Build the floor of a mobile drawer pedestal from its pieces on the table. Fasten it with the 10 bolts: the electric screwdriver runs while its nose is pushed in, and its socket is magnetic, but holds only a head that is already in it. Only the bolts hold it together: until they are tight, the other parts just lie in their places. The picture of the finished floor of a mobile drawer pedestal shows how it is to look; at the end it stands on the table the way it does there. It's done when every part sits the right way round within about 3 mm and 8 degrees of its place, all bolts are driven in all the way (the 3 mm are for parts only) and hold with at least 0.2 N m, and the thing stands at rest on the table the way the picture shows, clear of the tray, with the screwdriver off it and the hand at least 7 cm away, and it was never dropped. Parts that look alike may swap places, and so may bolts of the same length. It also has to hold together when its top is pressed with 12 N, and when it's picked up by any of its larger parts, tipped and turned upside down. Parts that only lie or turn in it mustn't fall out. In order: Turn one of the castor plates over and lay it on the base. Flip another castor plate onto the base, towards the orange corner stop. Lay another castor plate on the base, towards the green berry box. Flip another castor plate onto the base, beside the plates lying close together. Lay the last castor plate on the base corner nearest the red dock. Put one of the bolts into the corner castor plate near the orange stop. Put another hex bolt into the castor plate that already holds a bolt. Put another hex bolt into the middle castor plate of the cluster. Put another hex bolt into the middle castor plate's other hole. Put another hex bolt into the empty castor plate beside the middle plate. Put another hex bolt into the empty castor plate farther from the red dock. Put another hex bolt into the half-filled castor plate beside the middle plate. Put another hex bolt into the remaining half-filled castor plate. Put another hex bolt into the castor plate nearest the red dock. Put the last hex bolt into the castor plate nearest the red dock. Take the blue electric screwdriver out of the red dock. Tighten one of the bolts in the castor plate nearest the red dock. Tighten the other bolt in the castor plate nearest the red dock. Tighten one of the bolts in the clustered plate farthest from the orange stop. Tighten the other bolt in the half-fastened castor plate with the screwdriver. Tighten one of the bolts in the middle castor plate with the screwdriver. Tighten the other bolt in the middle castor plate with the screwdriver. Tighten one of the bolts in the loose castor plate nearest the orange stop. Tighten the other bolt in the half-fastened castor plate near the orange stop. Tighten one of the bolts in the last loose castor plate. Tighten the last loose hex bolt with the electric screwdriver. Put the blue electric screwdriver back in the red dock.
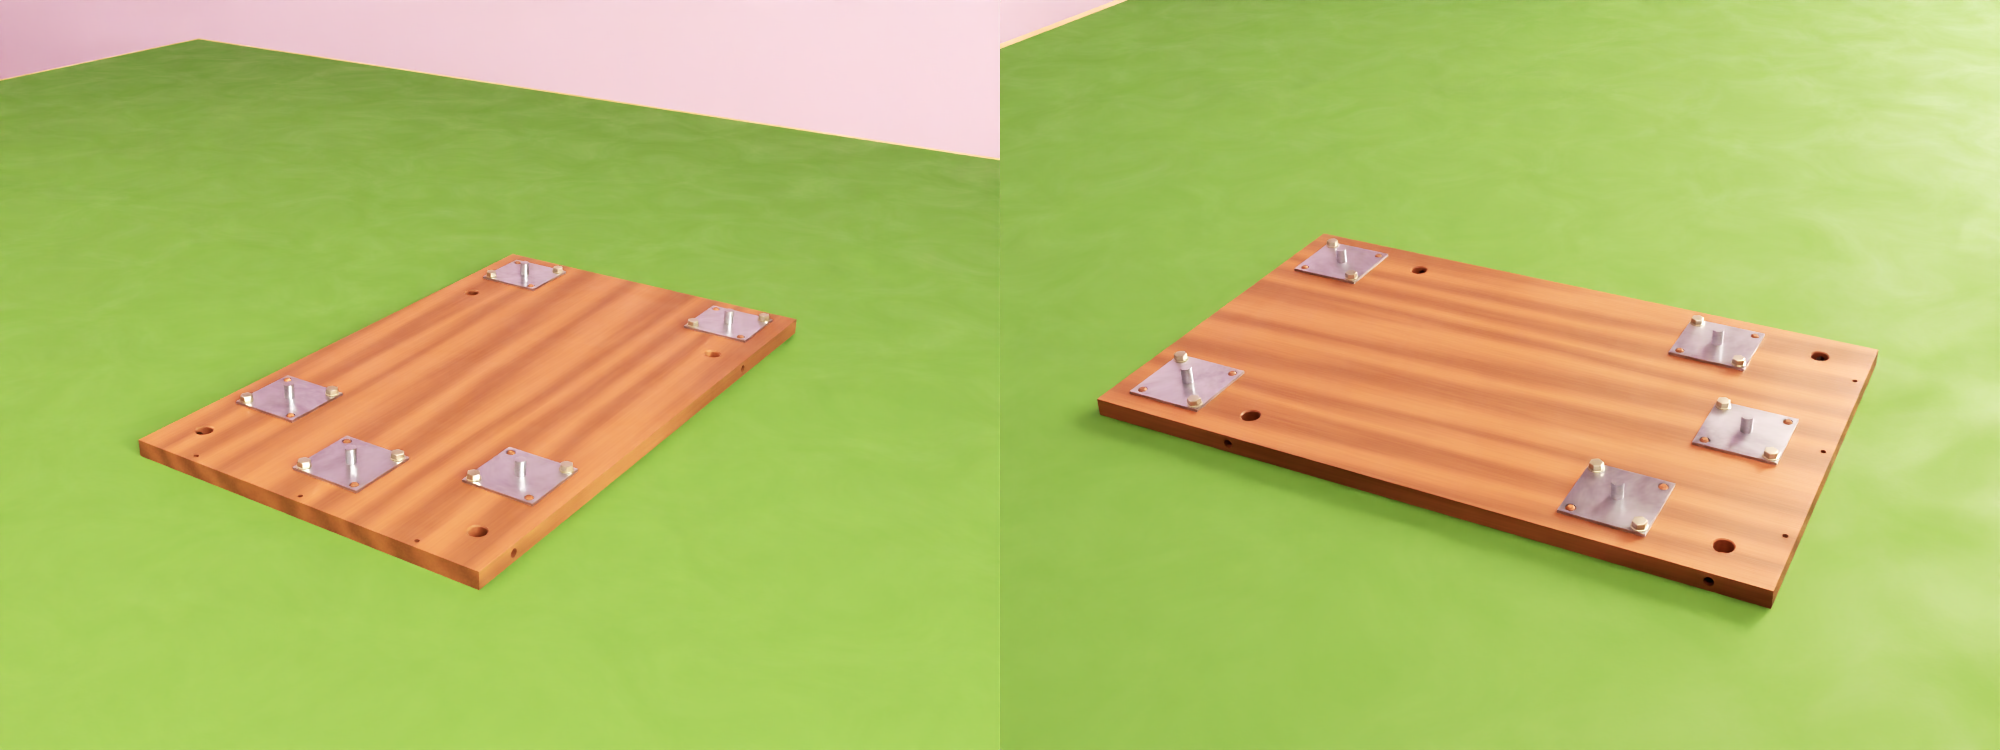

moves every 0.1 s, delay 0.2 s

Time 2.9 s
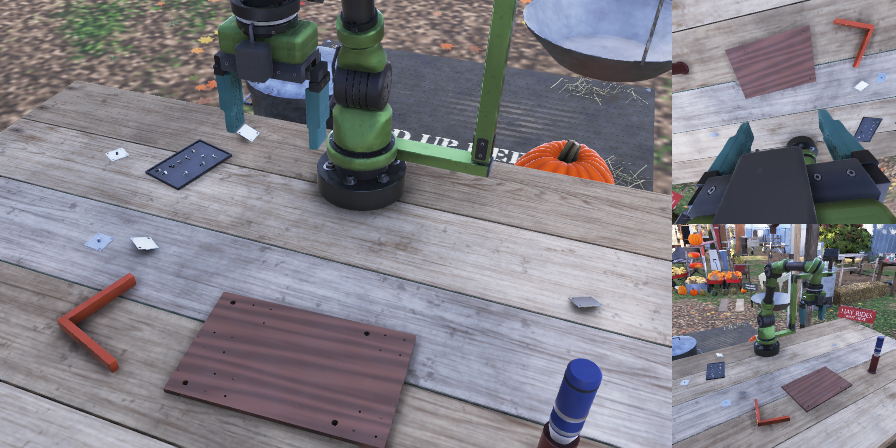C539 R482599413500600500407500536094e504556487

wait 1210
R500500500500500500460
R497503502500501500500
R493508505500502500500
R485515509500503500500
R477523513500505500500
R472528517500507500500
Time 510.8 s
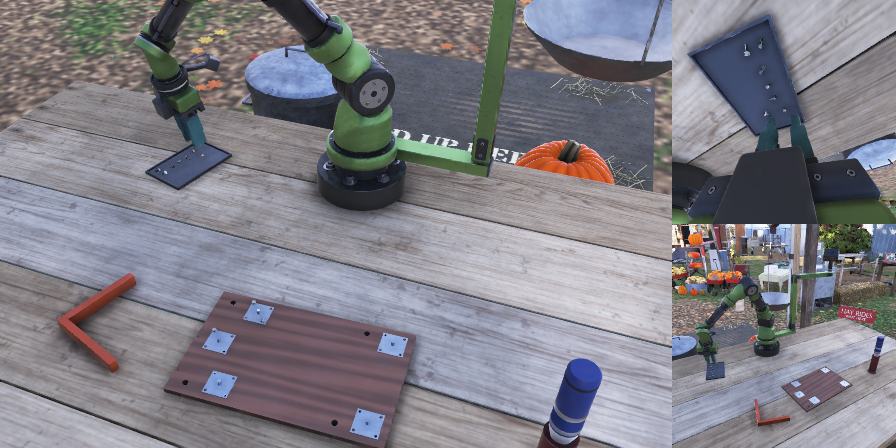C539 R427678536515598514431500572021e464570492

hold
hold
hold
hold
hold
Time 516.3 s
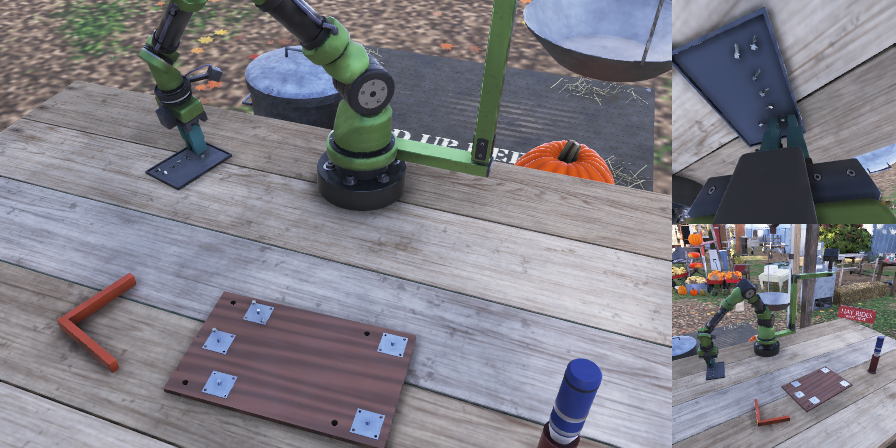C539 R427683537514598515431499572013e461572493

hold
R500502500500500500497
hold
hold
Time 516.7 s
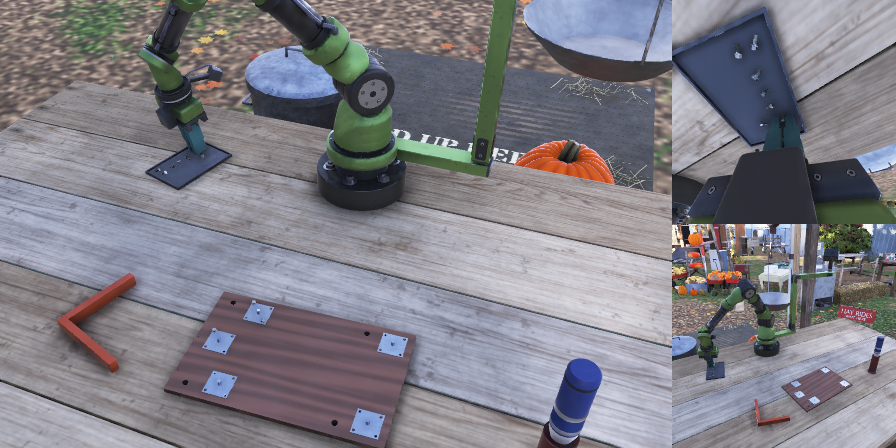C539 R427683537514598514431500572007e461572493

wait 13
R500501500
R500497501
R501490499
R502481491500502500500
R504478481500505500500
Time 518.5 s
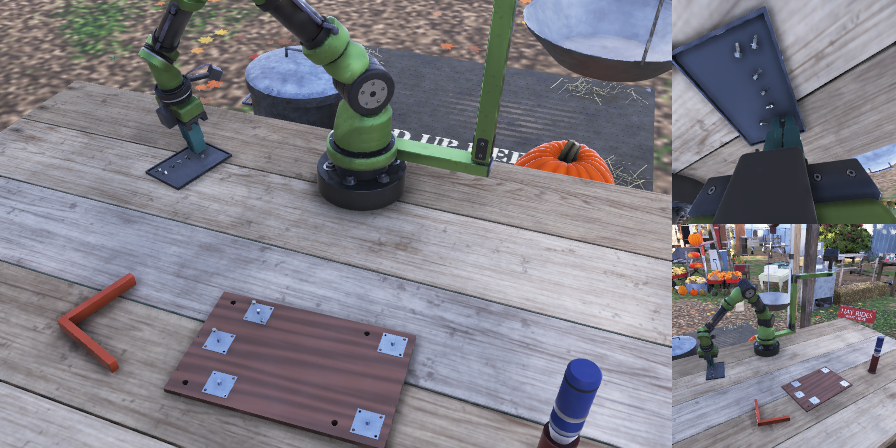C539 R427682537514598514431500572006e461572493

R507484468500509500500
R510494458500512500500
R512499452500514499500e517497477
R513500451500514499500
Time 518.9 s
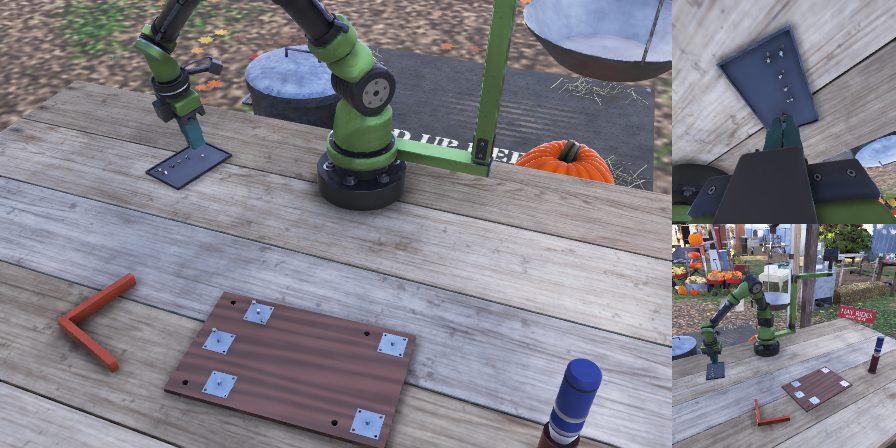C539 R429675527515598513438499578006e469568489

R513500451500514500500
R512500452500513500500
R511500452499513500500
R511500452499514500500
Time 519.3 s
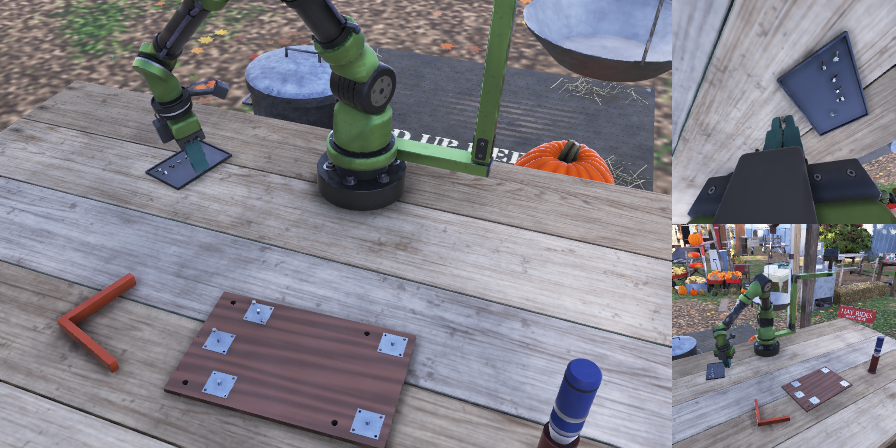C539 R435675506518598510455499589006e476566480

R512499451500514499500
R514498451500514499500
R515497452499513500500e519500486
R515498454499513500500
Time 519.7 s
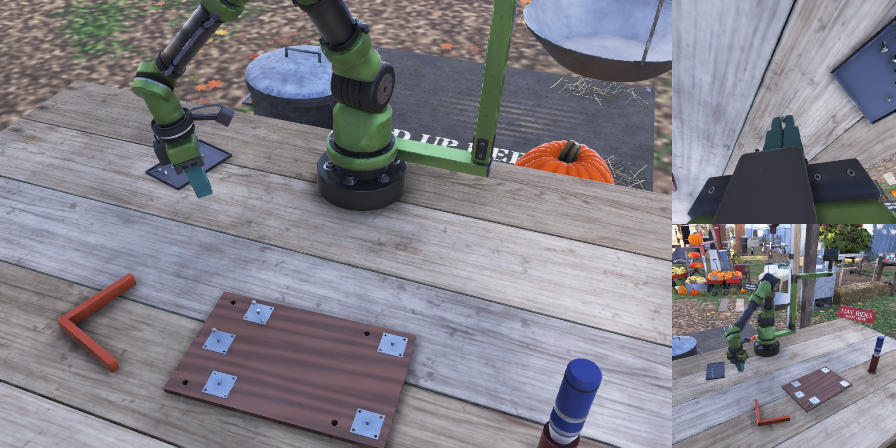C539 R440675485520598506474499597006e484565474

R514499454500514500500
R513500453500514500500
R512501452499513500500
R512501452499513500500
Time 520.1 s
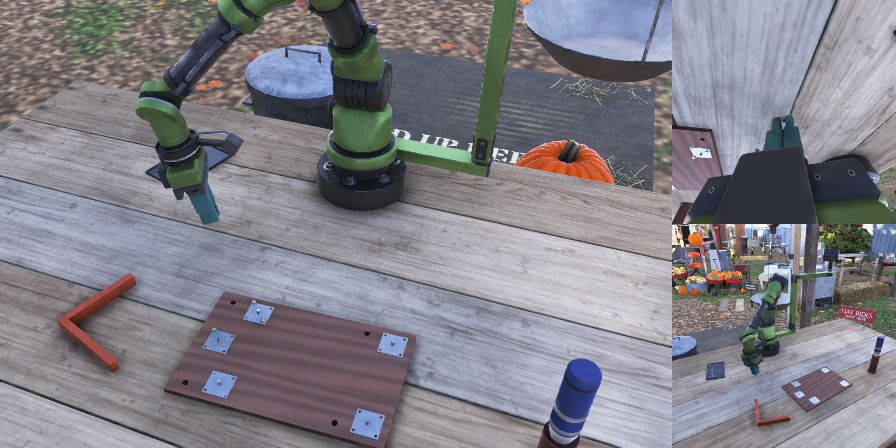C539 R446674465520598502494499600006e491566468

R511500451500514500500
R511500450500514500500
R511500453499513500500
R510501458499512500500e513511484
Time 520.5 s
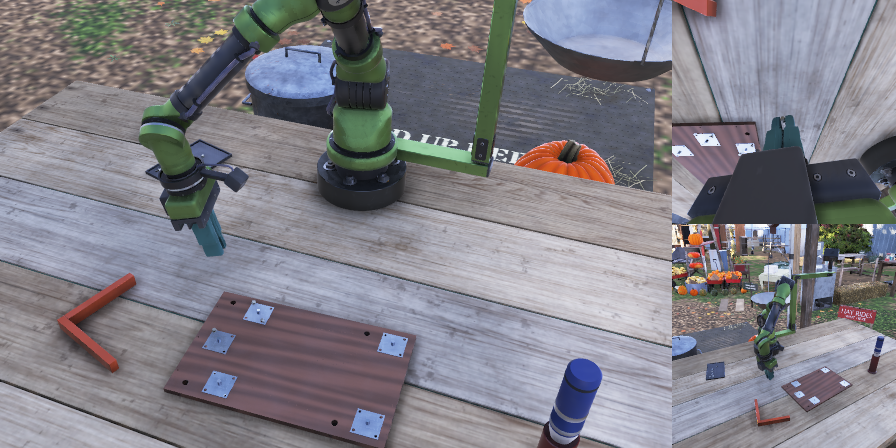C539 R451674444520598498514499599006e497569462

R508506468499509500500
R506513479500505500500
R503513490500503500500
R501510497
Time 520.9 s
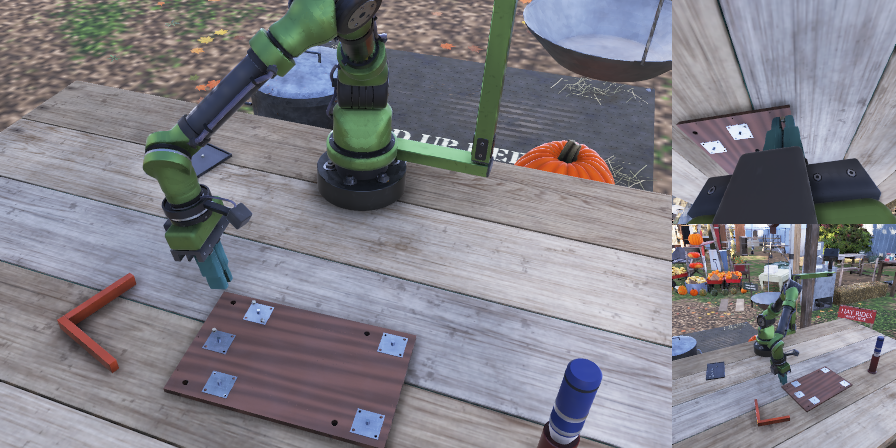C539 R455676428520598494529500596006e502573455

R500505501
R500502501
hold
hold
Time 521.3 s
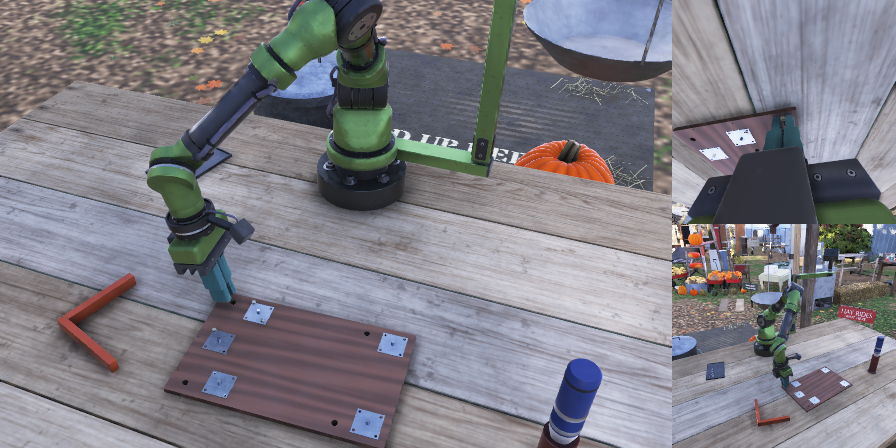C539 R455680427520598494531500595006e502576452

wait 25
R500503500
R501506500
R501506500
R501505499500500500511
hold
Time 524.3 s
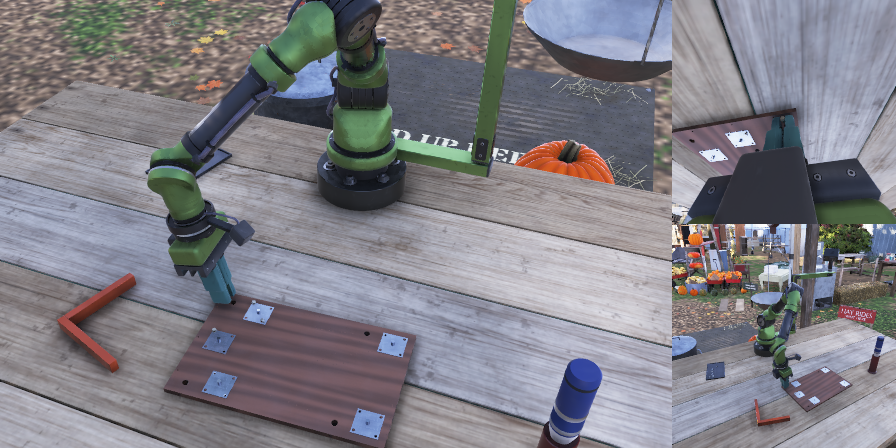C539 R455681427519598494531500595006e502577451

R500501500
hold
hold
hold
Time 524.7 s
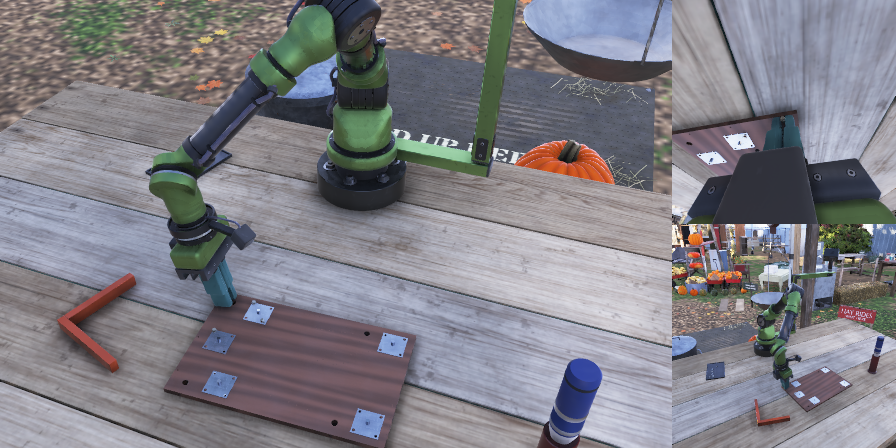C539 R456682427519598494531500595008e502577451

hold
R499499500499500498500
R497497500498500496500
R492498502497500491500
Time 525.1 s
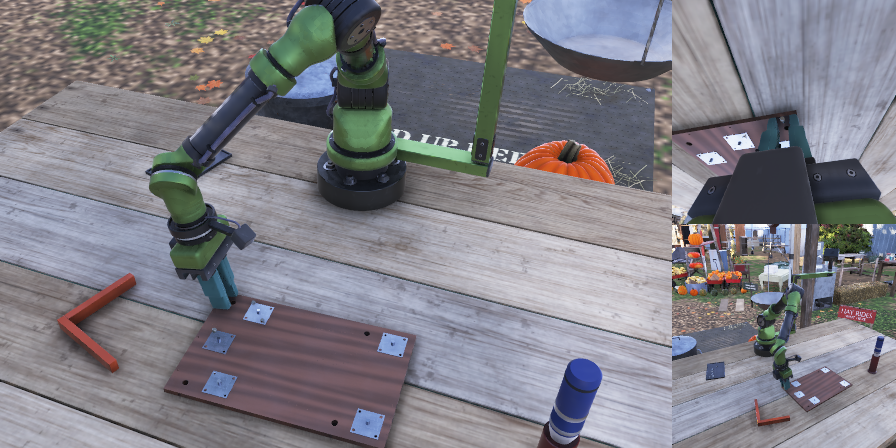C539 R456682427519598494531500595017e502577451

R488502504496500487500
R489504505496500488500
R493504503497500492500
R496502501
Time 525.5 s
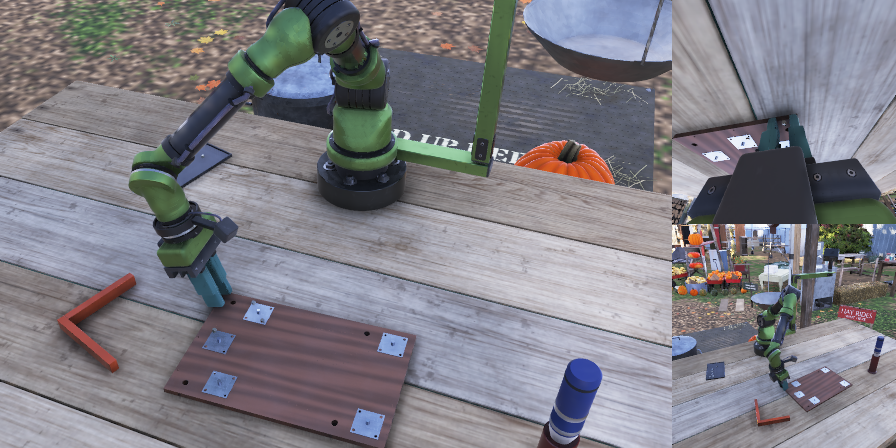C539 R453682428531595490531500595017e493579451

hold
hold
R500500500500500500500
hold
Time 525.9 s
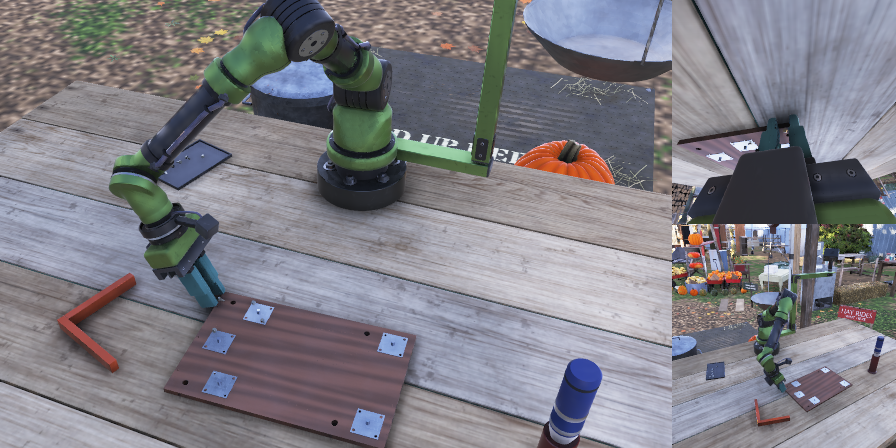C539 R451683429538592488531500595017e487581451

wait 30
R501501500500498499500
R501502499
R500502499
hold
R499501500
hold
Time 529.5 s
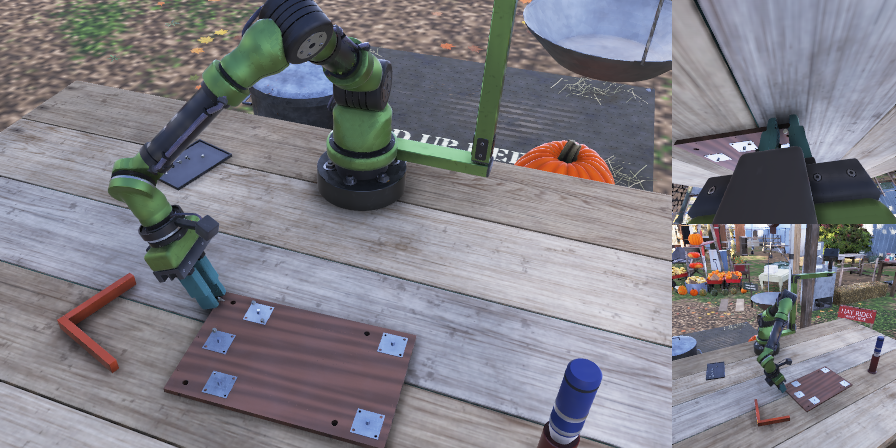C539 R451683428539591488529500596017e487582451

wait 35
R499501500500500499500
R499501500499500499491
hold
hold
hold
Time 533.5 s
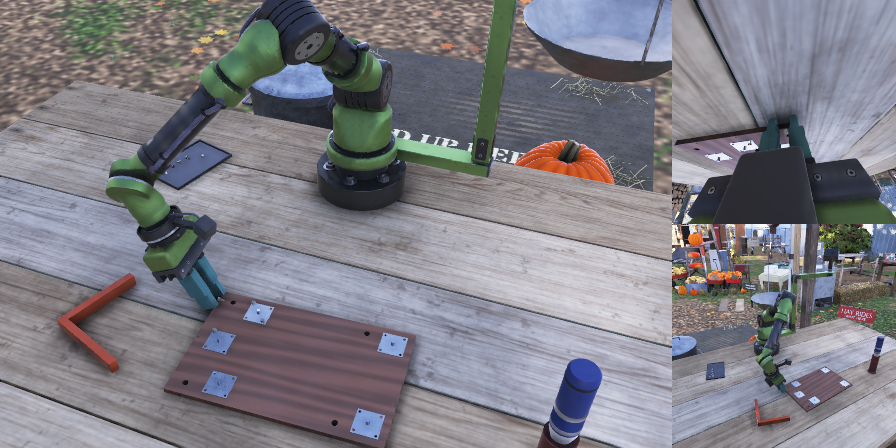C539 R451683428540591488529500596017e486582451

R501501500500500500497
hold
hold
hold
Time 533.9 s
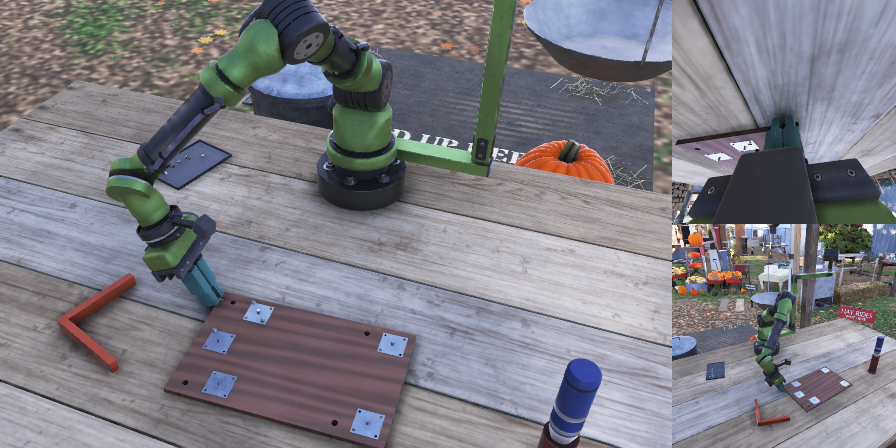C539 R451683428540591488529500596006e486582451

hold
hold
hold
hold
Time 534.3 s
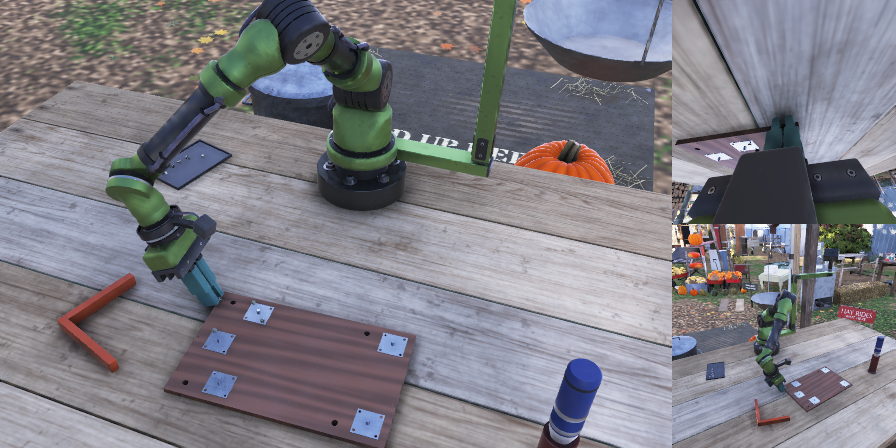C539 R451683428540591488529500596006e486582451

hold
R500501500500500500504
hold
hold
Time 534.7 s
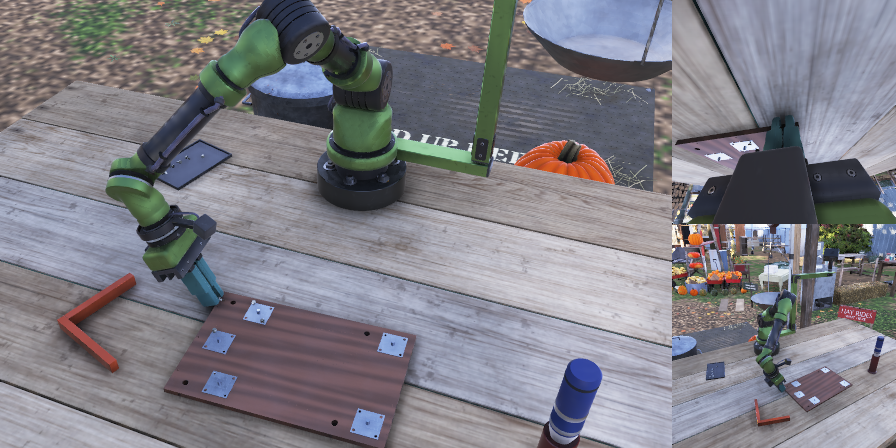C539 R451683428540591488529500596006e486582451

R501501500
hold
hold
hold
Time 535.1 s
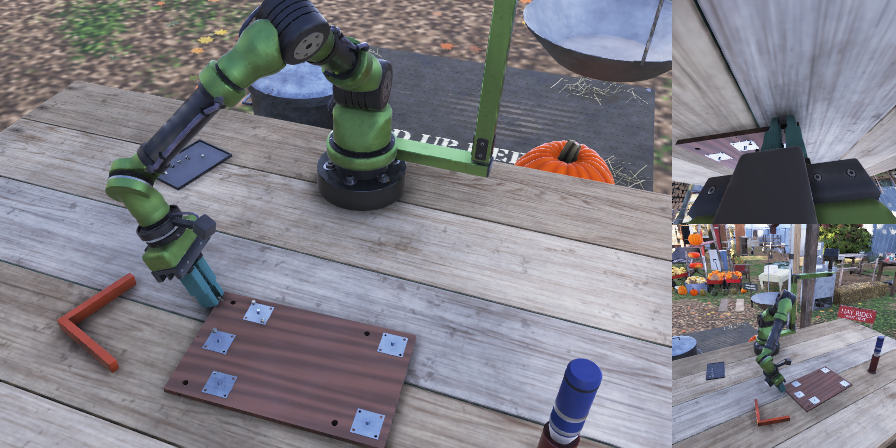C539 R451683428540591488529500596010e486582451

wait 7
R501501500500500500503
R501501500500500500503
R501501500500500500503
R501501500500500500503
R501501500500500500495
hold
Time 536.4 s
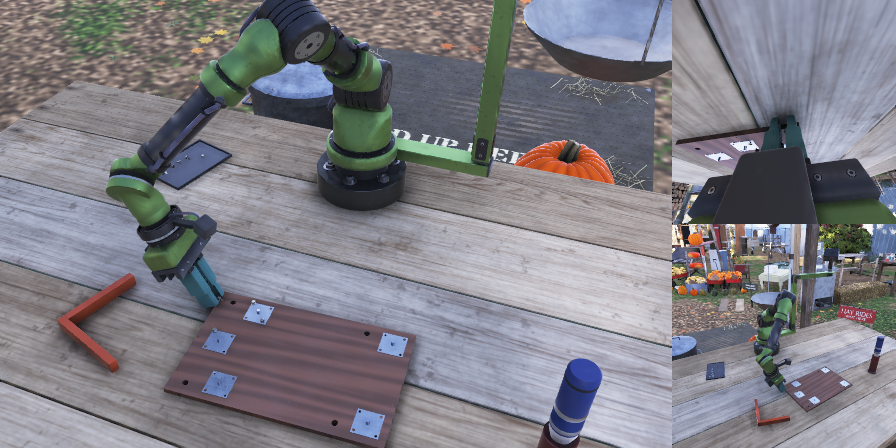C539 R451683428540591488529501596012e486582451

hold
hold
hold
hold
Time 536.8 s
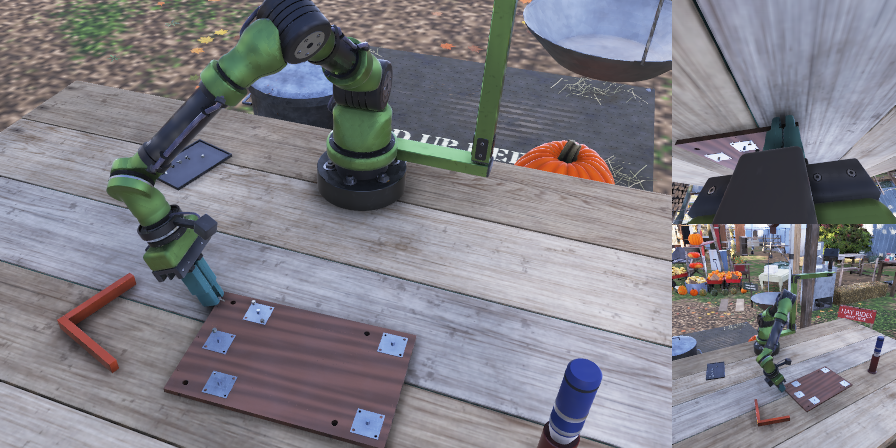C539 R451683428540591488529500596006e486582451

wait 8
R500500499
R500495499500500500500
R500489498501501502500
R502486492504505509500
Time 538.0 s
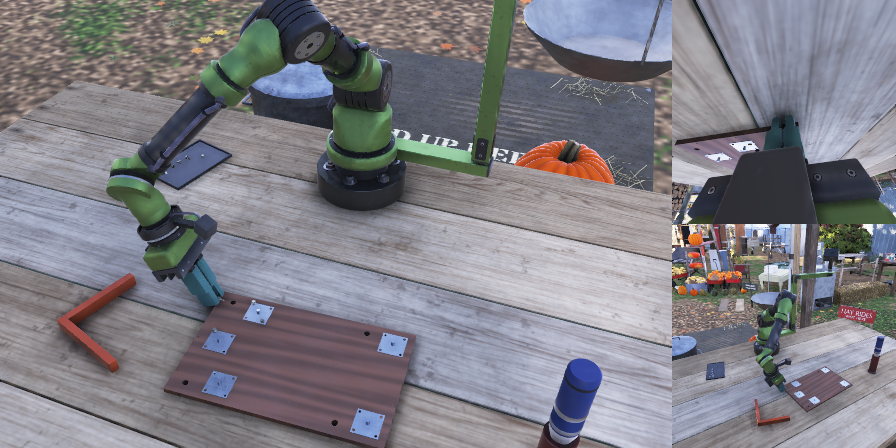C539 R451683428540591488529500596006e486582451

R504486485507510518500
R505490479510513525500e560495491
R505495477513515528500
R506497475515516528500
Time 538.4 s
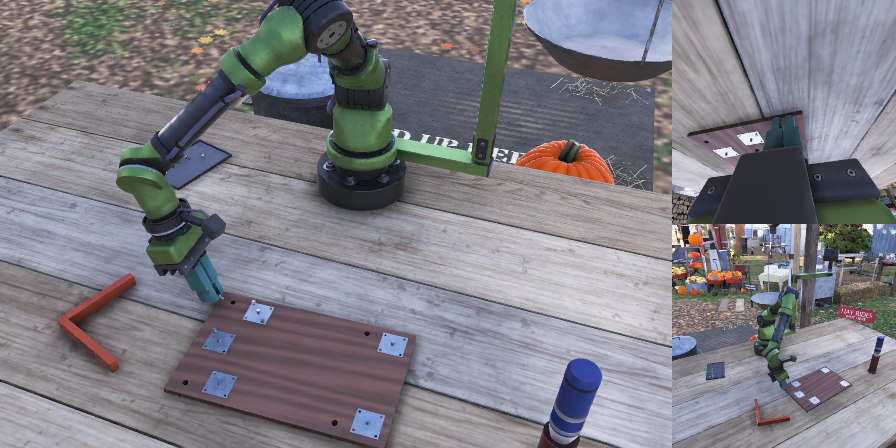C539 R451678425526596491536499593006e496578452

R506497474516516527500
R506498472517516526500
R506499473518515524500
R505500478516513520500
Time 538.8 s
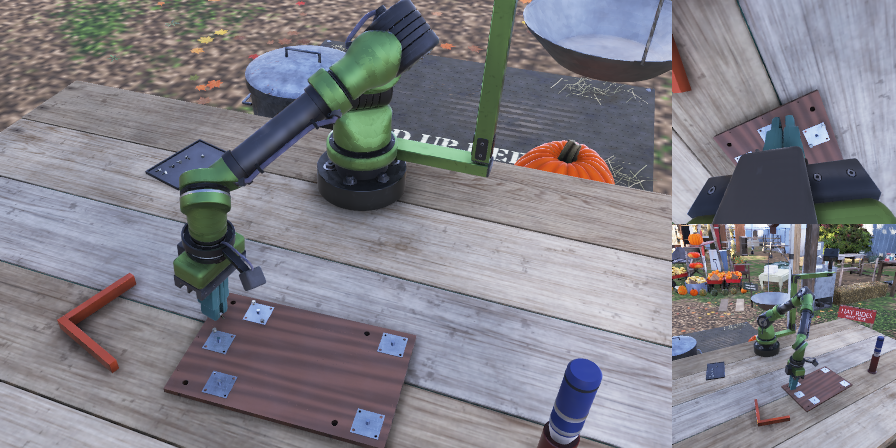C539 R454676415487599510556499583006e523586444

R504502483513510515500
R503506491508506508500
R501508497
hold
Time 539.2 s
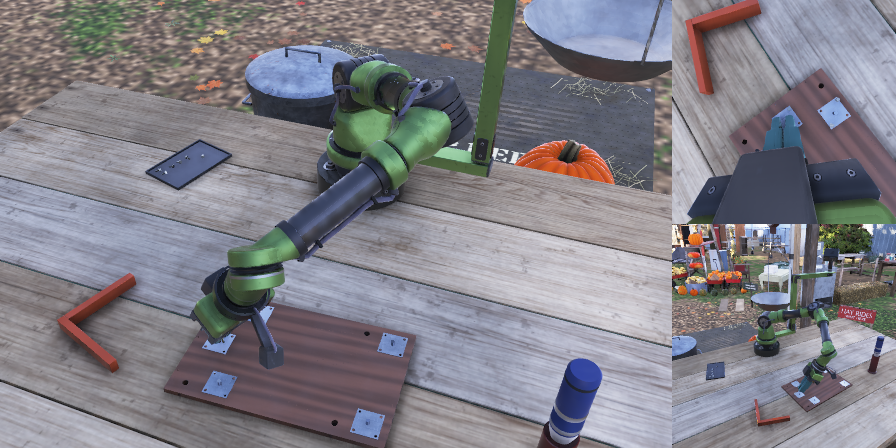C539 R456676405463585537571500571006e532607436

R499502500
hold
R500500500500500500500
hold
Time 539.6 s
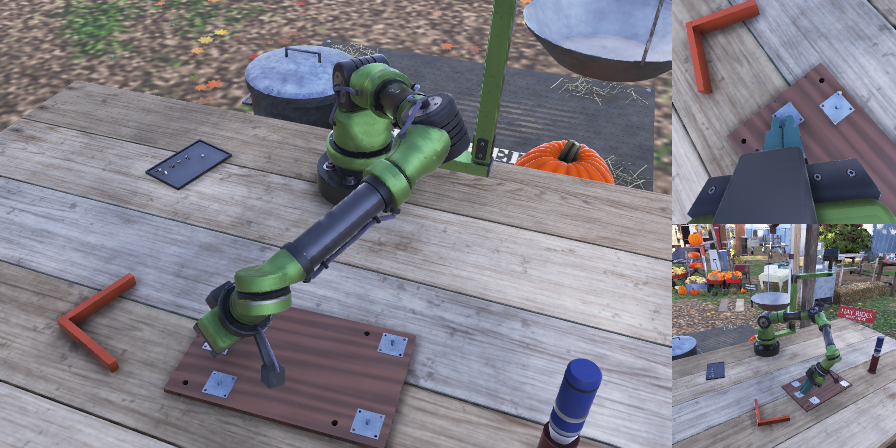C539 R456678404462584540572500569006e532611434

R500500500
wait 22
R500501500
R501501501501500501500
R501501501501501502500
R500501500502501502500
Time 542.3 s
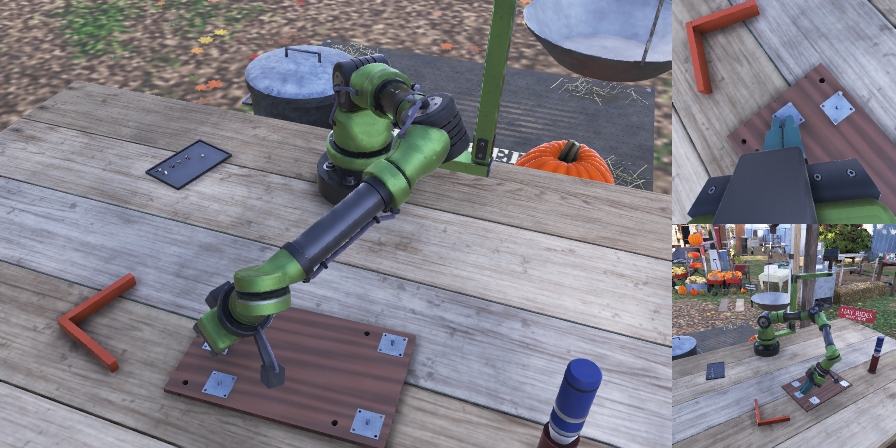C539 R456678404462584540572500569006e532611434

R500501499502501502500
R500501499502501502500
R500500500502501502500
R500500500503501502500
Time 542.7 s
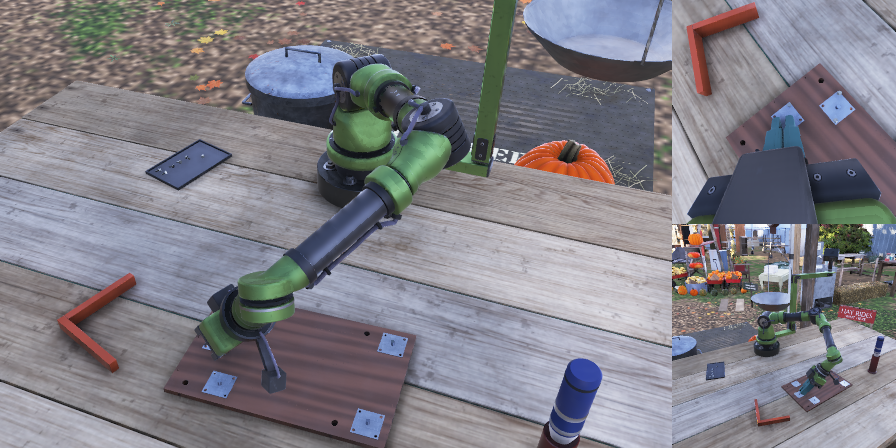C539 R456679404460581542573500568006e532613434

R500500500503501502500
R500500500502501502500
R499500501502501502500
R499501501502501502500
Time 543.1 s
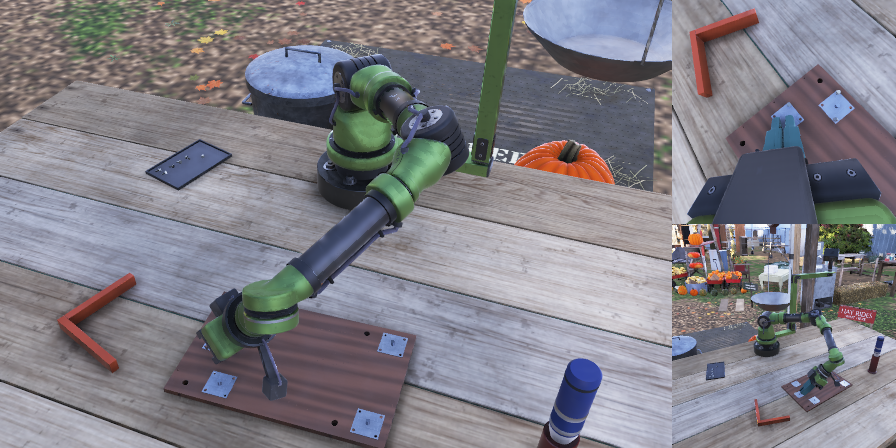C539 R456679404458578546574500567006e532615433

R499501500502501502500
R500500500503502502500
R501500500503502503500
R501500499503501503500
